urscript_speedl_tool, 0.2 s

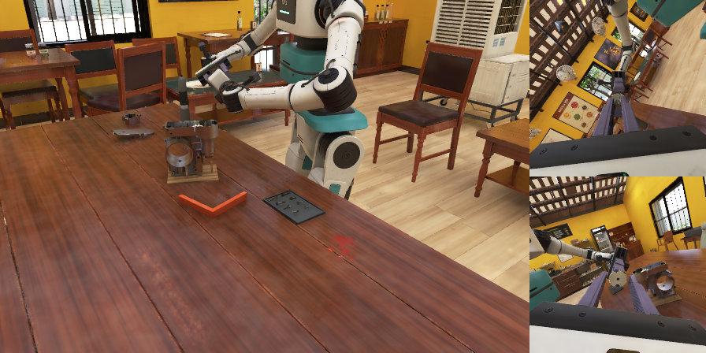R -150 310 1365, 25 0 -97, -84 50 -22, 52. L -145 307 1348, -25 1 97, 62 77 16, 16. Base. Camera 553, 0 44 90, 100 -1 0

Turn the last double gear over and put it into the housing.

speedl(in_tool([0.000, 0.000, 0.000, 0.00, 0.00, 0.00]), a=5) # right
rq_move(152) # right
speedl(in_tool([0.000, 0.000, 0.000, 0.00, 0.00, 0.00]), a=5) # left
rq_move(238) # left
set_base([0.000, 0.000, 0.00])
